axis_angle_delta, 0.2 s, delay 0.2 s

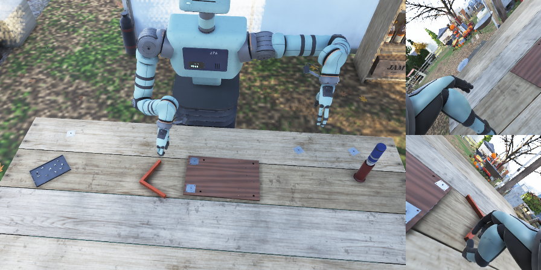R 414 -149 815, 0 0 -100, 96 -27 0, 6, tips 14 26 90, 15 52 92, 5 37 62. L 377 436 1064, 0 0 -100, -100 0 0, 81, tips 13 10 103, 18 -89 104, 3 -89 105. Base. Camera 1201 86 1905, -63 -6 -77, -9 100 0

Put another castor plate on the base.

right position: -0.6 -9.8 0.0; rotation: -0.16 0.03 -0.99 1.0; gripper: 0.6; thumb: 0.0 0.1 0.1; index: 0.0 0.0 0.0; middle: 0.0 0.0 0.1
left position: 0.0 0.0 0.0
